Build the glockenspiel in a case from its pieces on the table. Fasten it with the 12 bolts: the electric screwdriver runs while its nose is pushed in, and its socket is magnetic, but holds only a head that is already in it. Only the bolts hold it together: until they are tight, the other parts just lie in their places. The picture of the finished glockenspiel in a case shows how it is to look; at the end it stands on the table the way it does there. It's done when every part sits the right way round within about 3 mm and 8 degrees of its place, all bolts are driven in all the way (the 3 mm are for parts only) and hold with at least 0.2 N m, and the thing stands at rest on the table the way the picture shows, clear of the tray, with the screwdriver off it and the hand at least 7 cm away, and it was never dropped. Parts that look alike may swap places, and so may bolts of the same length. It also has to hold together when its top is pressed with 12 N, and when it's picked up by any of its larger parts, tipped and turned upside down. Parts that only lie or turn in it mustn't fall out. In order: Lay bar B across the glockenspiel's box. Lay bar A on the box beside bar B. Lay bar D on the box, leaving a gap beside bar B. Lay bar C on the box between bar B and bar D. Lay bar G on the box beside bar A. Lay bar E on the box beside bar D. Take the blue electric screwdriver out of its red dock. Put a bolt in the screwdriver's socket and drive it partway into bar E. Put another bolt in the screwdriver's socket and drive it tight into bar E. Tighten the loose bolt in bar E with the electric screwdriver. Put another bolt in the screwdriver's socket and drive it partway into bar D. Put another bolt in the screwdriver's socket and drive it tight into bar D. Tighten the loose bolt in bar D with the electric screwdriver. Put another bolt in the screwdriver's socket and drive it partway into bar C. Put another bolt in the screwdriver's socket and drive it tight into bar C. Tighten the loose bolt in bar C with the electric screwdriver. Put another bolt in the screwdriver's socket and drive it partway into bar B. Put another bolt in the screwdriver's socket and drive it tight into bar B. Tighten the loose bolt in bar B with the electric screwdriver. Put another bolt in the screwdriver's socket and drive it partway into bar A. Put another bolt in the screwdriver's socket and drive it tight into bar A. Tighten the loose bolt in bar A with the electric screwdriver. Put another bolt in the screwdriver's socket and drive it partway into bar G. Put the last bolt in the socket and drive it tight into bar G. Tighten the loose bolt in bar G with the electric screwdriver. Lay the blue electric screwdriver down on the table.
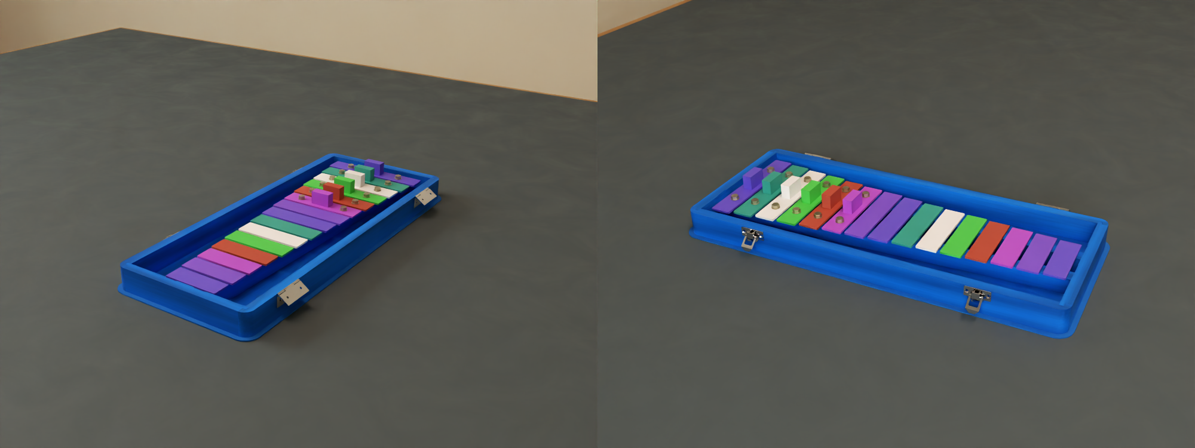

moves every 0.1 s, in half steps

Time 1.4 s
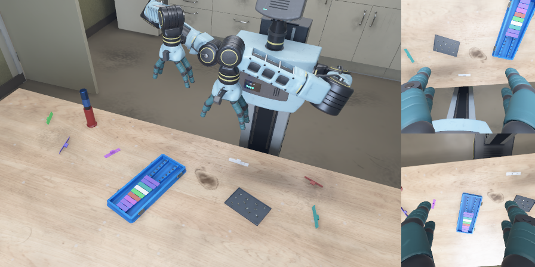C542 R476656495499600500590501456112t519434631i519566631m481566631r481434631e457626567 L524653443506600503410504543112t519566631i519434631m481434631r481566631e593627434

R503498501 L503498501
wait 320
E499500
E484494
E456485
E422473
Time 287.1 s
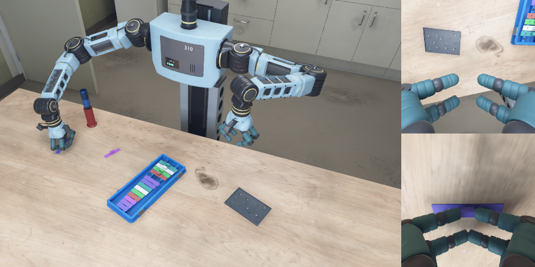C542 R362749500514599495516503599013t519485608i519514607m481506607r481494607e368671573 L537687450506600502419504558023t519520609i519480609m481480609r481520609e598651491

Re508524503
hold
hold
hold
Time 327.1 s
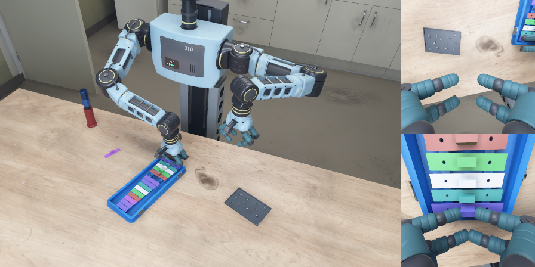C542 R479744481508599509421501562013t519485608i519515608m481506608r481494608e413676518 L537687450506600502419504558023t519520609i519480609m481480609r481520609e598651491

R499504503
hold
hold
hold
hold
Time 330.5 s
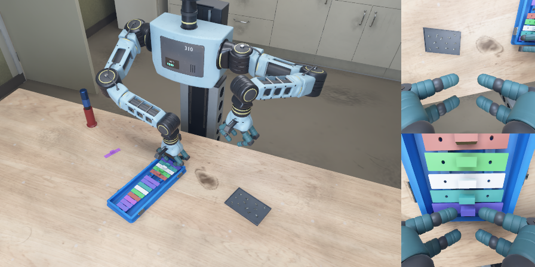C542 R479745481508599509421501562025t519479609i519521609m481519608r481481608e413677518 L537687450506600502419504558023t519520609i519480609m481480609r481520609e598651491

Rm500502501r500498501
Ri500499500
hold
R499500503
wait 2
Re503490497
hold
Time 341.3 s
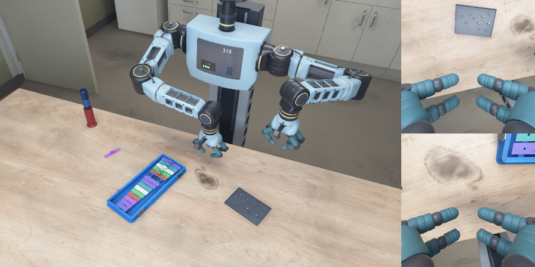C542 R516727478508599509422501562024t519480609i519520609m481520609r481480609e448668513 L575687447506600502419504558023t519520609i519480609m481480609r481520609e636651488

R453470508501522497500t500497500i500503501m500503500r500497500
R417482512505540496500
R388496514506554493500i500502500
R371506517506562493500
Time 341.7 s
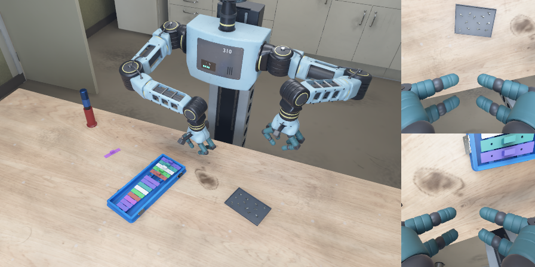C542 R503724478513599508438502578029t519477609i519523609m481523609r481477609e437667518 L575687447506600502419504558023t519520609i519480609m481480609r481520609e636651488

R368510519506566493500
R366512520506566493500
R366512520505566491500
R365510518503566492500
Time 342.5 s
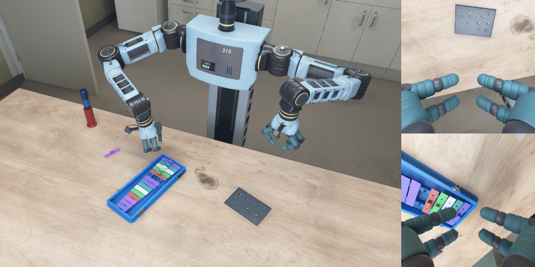C542 R460728481525597496510501600030t519477609i519523609m481523609r481477609e410668549 L574687447506600502419504558023t519520609i519480609m481480609r481520609e636651488

R369512521498566492500
R369514521498566492500
R368512519497566493500
R369512521497566493500
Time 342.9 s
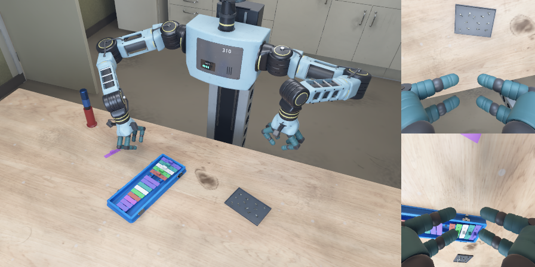C542 R438730482527595485546501589030t519477609i519523609m481523609r481477609e405667564 L574687447506600502419504558023t519520609i519480609m481480609r481520609e636651488

R371514520495566494500
R375518520495564494500
R402530517495550498500
R437540511497530499500
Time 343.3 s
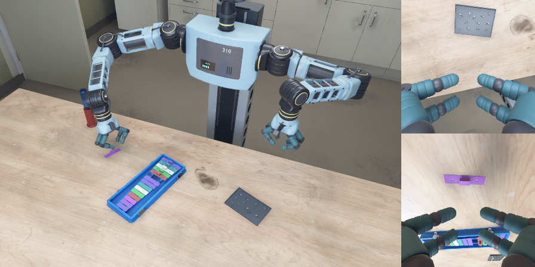C542 R418734484523594474573501569030t519477609i519523609m481523609r481477609e404665574 L574687447506600502419504558023t519520609i519480609m481480609r481520609e636651488

R470538507498514501500
hold
hold
R501502502
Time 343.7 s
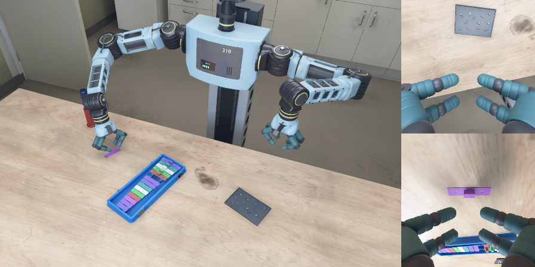C542 R415738484522594473575501566030t519477609i519523609m481523609r481477609e404666575 L574687447506600502419504558023t519520609i519480609m481480609r481520609e636651488

R501500502
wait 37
R501500502
R502512504
R502526504
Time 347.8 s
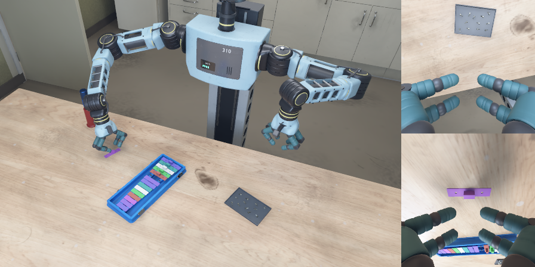C542 R416739484522594473575501566030t519477609i519523609m481523609r481477609e404666575 L574687447506600502419504558023t519520609i519480609m481480609r481520609e636651488

R502538504501502502500
R502542504m500499500r500501500
R503540503t500502498i500497498m500497498r500504498
R503532503t500504498i500494497m500494497r500506497
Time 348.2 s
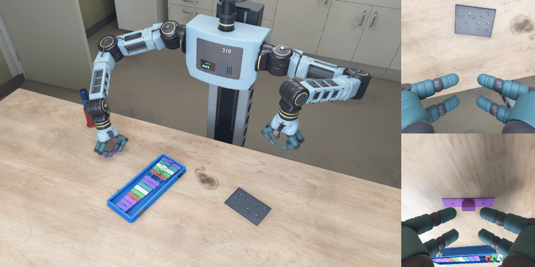C542 R416745485521594473576501565028t519478608i519522608m481521609r481479609e405669573 L574687447506600502419504558023t519520609i519480609m481480609r481520609e636651488

R502520504t500505498i500493497m500493497r500507497
Ri500494497m500494497r500505497
Rt500504499i500495499m500495498r500505498
Rt500503499i500496499m500496499
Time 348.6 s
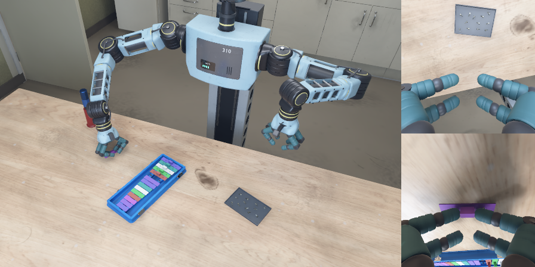C542 R416747485521594473576502565016t519483607i519515606m481514606r481486606e405670573 L574687447506600502419504558023t519520609i519480609m481480609r481520609e636651488

Rt500503500r500503500
Rt500503500i500497500m500497500r500503500
Rt500503499i500497499
Rt500503499i500496499m500498500r500502500
Rt500504499m500498500r500502500
Ri500495499
hold
Rm500499500r500501500
Rt500504498
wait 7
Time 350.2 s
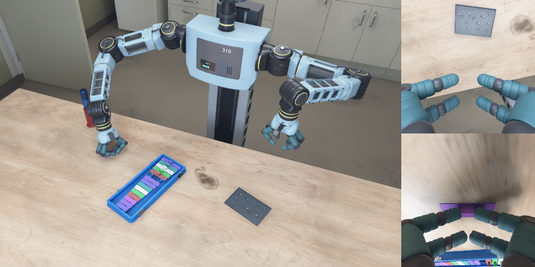C542 R416747485521594473576502565013t519485608i519514608m481509605r481491605e405669573 L574687447506600502419504558023t519520609i519480609m481480609r481520609e636651488

Re508526507
hold
hold
hold
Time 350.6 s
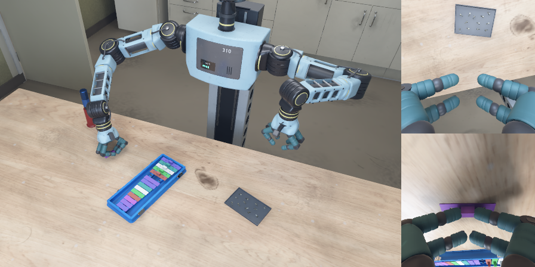C542 R416747485521594473576501565013t519485608i519514608m481509605r481491605e406672574 L574687447506600502419504558023t519520609i519480609m481480609r481520609e636651488

hold
hold
hold
Ri500495497
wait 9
R501494502
R501474502
R505448497500496500500
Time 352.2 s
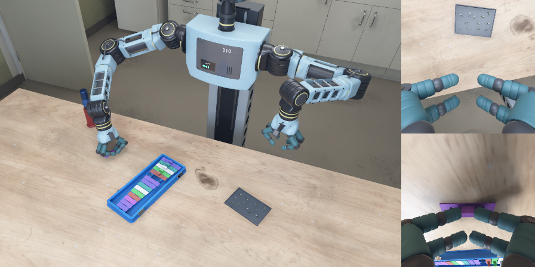C542 R416746485521594473576502565013t519485608i519514608m481509605r481491605e406672574 L574687447506600502419504558023t519520609i519480609m481480609r481520609e636651488

R517420490500482500500
R536412477500462500500
R561430461500434500500
R587458449500410500500
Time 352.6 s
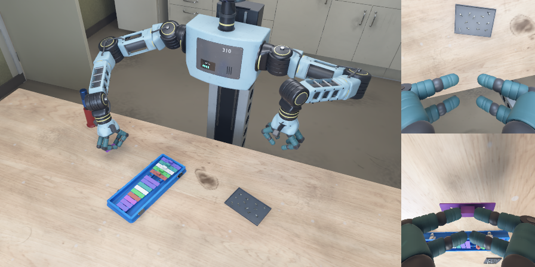C542 R421734482525594477563502578013t519485608i519514608m481509605r481491605e405670571 L574687447506600502419504558023t519520609i519480609m481480609r481520609e636651488

R600482440502396499500
R608492437502390499500
R611496435502390499500
R611496435500388500500
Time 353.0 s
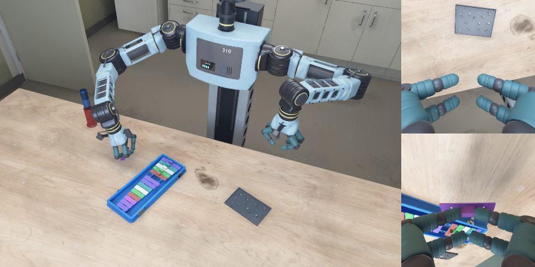C542 R439732474534594497507501600013t519485608i519514608m481509605r481491605e411674551 L574687447506600502419504558023t519520609i519480609m481480609r481520609e636651488

R612498437500388500500
R610500438500388500500
R608504439500390500500
R597512444498400501500
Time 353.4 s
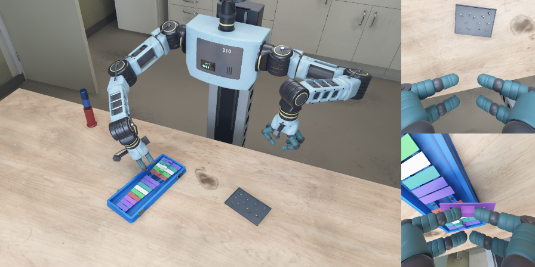C542 R457732465530594519445500584013t519485608i519514608m481509605r481491605e427674528 L574687447506600502419504558023t519520609i519480609m481480609r481520609e636651488

R570526461498430501500
R541534479498460501500
R516530492498482501500
hold
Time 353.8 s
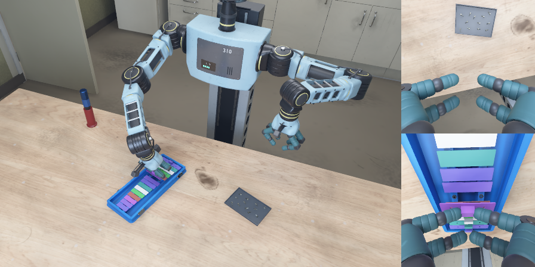C542 R465737461522594527422501562013t519485608i519514608m481509605r481491605e440674518 L575687447506600502419504558023t519520609i519480609m481480609r481520609e636651488

hold
hold
hold
R499498503
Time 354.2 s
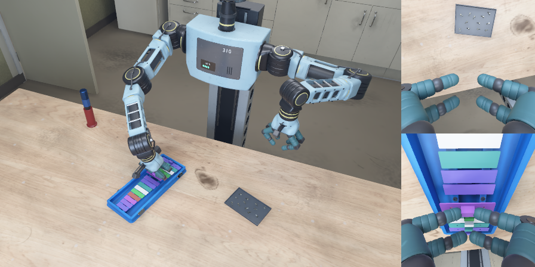C542 R466738461522594527421501562013t519485608i519514608m481509605r481491605e441674518 L575687447506600502419504558023t519520609i519480609m481480609r481520609e636651488

R499498503498500501500
hold
hold
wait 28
R498504505502500499500
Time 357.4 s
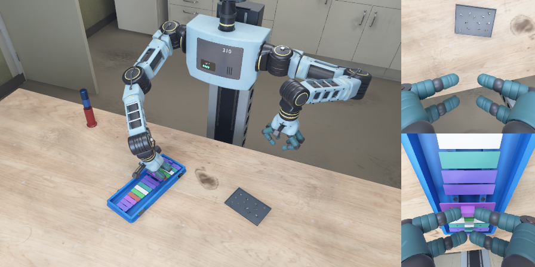C542 R465738461521594526421501562013t519485608i519514608m481509605r481491605e440674518 L575687447506600502419504558023t519520609i519480609m481480609r481520609e636651488

R497512508505502497500
R498518510506502495500
R499520507
R500516504
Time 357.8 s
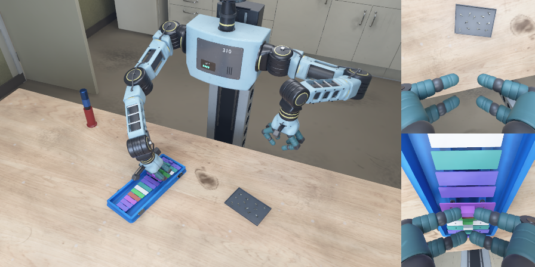C542 R465740462523593529422500562013t519485608i519514608m481509605r481491605e442675518 L575687447506600502419504558023t519520609i519480609m481480609r481520609e636651488

hold
hold
hold
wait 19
R500502504
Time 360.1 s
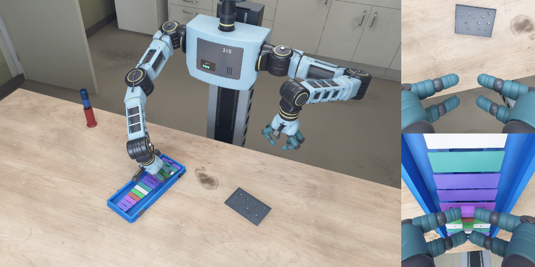C542 R465741462524593529422501562013t519485608i519514608m481509605r481491605e443675517 L575687447506600502419504558023t519520609i519480609m481480609r481520609e636651488

hold
R500504504
hold
hold
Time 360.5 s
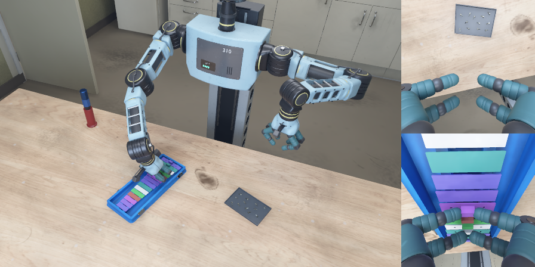C542 R465742462524593529422500562013t519485608i519514608m481509605r481491605e443675518 L575687447506600502419504558023t519520609i519480609m481480609r481520609e636651488

hold
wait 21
Rt500502499i500497499
Rt500501500i500499500
Rt500498500i500502500m500502500r500498500
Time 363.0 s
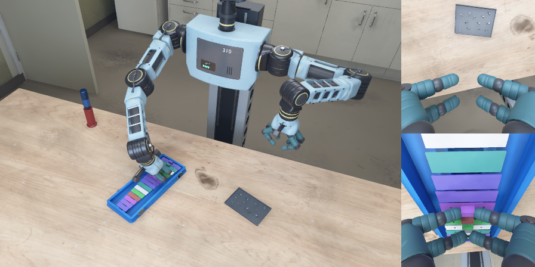C542 R465742462524593529422501562014t519485609i519515608m481509605r481491605e443676518 L575687447506600502419504558023t519520609i519480609m481480609r481520609e636651488

Rt500496499i500504499m500504500r500496500
Rt500496499i500504499m500505500r500495500
Rt500497500
Rt500499501i500501501m500506502r500494502
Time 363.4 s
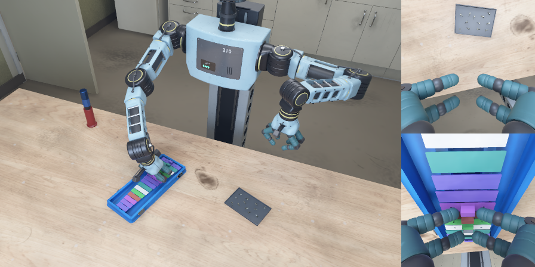C542 R465742462524593529422501562022t519481608i519519608m481513605r481487605e443675518 L575687447506600502419504558023t519520609i519480609m481480609r481520609e636651488

Ri500501501m500505503r500494503
Rt500500501m500505503
Ri500501501r500497502
hold
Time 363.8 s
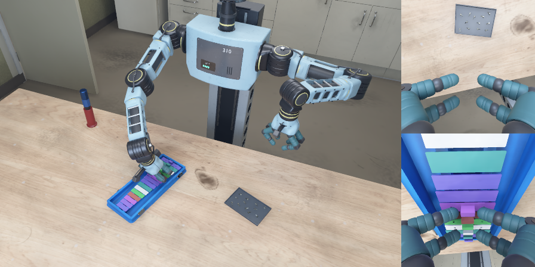C542 R465742462524593529422501562023t519480609i519520609m481519609r481481609e443676518 L575687447506600502419504558023t519520609i519480609m481480609r481520609e636651488

hold
hold
hold
Re504492494
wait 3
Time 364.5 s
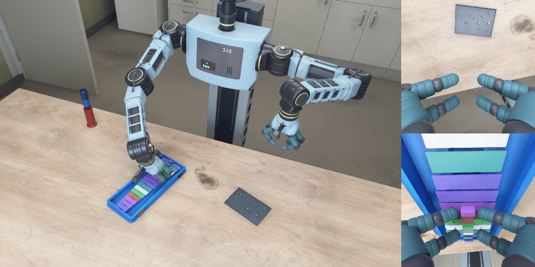C542 R465742462524593529422501562023t519480609i519520609m481519609r481481609e443675517 L575687447506600502419504558023t519520609i519480609m481480609r481520609e636650488

R499500503t500499500
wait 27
Rt500500501i500501500
hold
hold
hold
Ri500499500
hold
hold
hold
hold
hold
hold
hold
hold
hold
Rt500499500
hold
hold
hold
hold
hold
hold
R500494504
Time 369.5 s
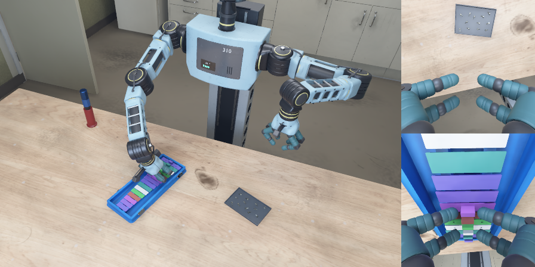C542 R465742462524593529422501562024t519480609i519520609m481519609r481481609e443674517 L575687447506600502419504558023t519520609i519480609m481480609r481520609e636650488

R500476504
R499450503
R499418503t500501500
R498394505
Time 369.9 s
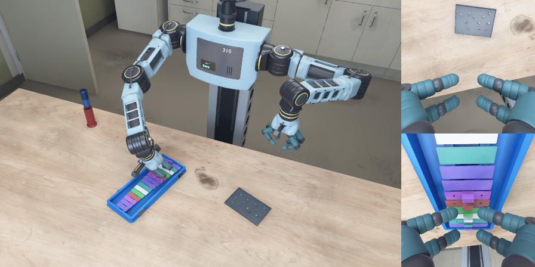C542 R465733462523593529422501562024t519480609i519520609m481519609r481481609e440672518 L575687447506600502419504558023t519520609i519480609m481480609r481520609e636650488

R496376511
R491372518
R481372526
R473376537e451436523
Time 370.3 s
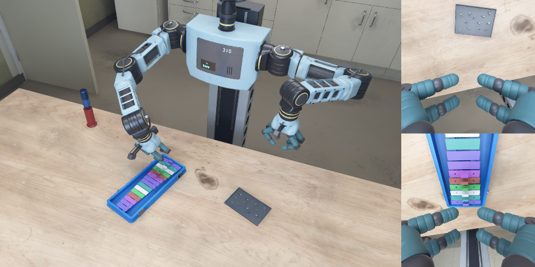C542 R464713464523593528422501562023t519480609i519520609m481519609r481481609e433664520 L575687447506600502419504558023t519520609i519480609m481480609r481520609e636650488

R465380547e444422532
R460384556e443412539
R456386562e448412546 Le498502496
R454386563e456416549
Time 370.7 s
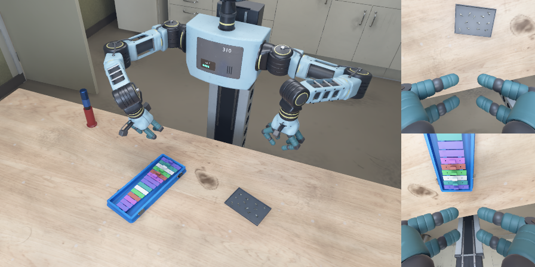C542 R457694473523593528422501562023t519480609i519520609m481519609r481481609e423651527 L575687447506600502419504558023t519520609i519480609m481480609r481520609e636650488

R456388562e464416552 Le498508496
R455386560e473414552
R456388558e480414551
R458396557e488420550
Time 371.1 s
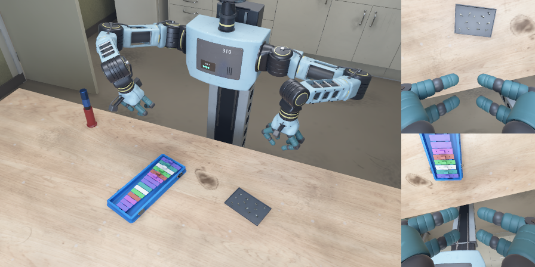C542 R450676482523593528422501562023t519480609i519520609m481519609r481481609e417637536 L574687447506600502419504558023t519520609i519480609m481480609r481520609e636651488

R463412548e493432543
R471432538
R482458524
hold
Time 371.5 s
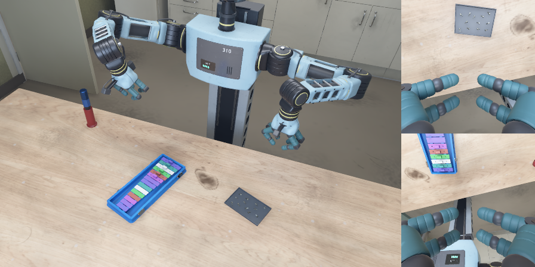C542 R446665487524593529422501562023t519480609i519520609m481519609r481481609e416628543 L574687447506600502419504558023t519520609i519480609m481480609r481520609e636650488

hold
hold
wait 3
Rt500499502i500501502m500502502r500498502
Rt500491511i500509511m500509511r500491511
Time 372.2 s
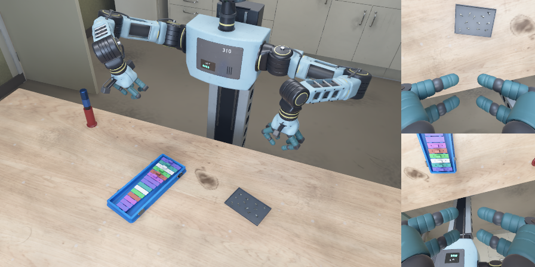C542 R445665488524593529422501562025t519479611i519520610m481520610r481480610e416628543 L574687447506600502419504558023t519520609i519480609m481480609r481520609e636650488

Rt500477519i500525520m500525520r500475520
Rt500463519i500534520m500534520r500466520
Rt500464510i500536512m500536512r500464512
Ri500523505m500523505r500477505
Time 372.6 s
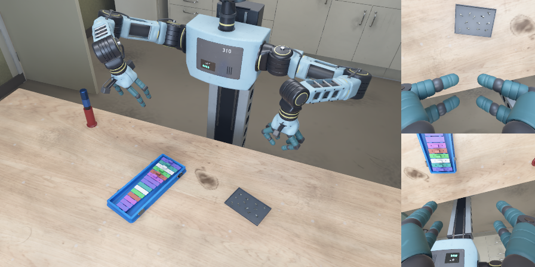C542 R445665488524593529422501562101t519439632i519557632m481557631r481443632e416628543 L574687447506600502419504558023t519520609i519480609m481480609r481520609e636650488

Ri500514500m500514500r500486500
Ri500506499
hold
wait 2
R500500504500502500500
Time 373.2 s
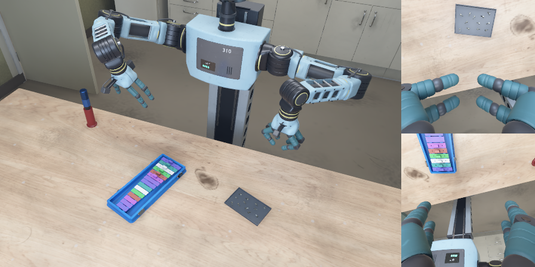C542 R445665488524593529422501562112t519434631i519566631m481565631r481434631e416628543 L574687447506600502419504558023t519520609i519480609m481480609r481520609e636650488

R497504508503510497500
R495512513507524490500
R490522520515542484500
R487530528523562478500e470542531
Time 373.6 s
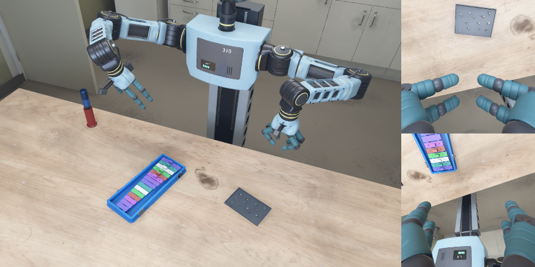C542 R445667489533590529433501574112t519434631i519566631m481566631r481434631e414630545 L575687447506600502419504558023t519520609i519480609m481480609r481520609e636650488

R479536536535580471500
R474538543546598466500e458566561
R468538550561610461500
R460536556577622456500e461576593
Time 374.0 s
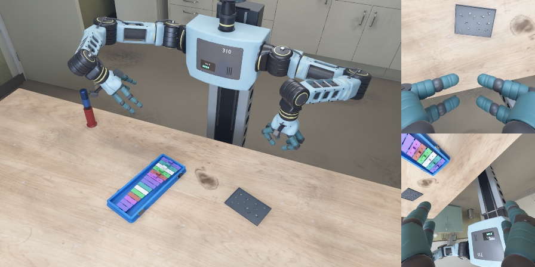C542 R442672494565572523481485597112t519434631i519566631m481566631r481434631e407639555 L574687447506600502419504558023t519520609i519480609m481480609r481520609e636651488

R450532563594628450500 Le499500498
R439526568609632445500e478570625
R425520572623630437500 Le499496498
R411518579634628427500e504550643
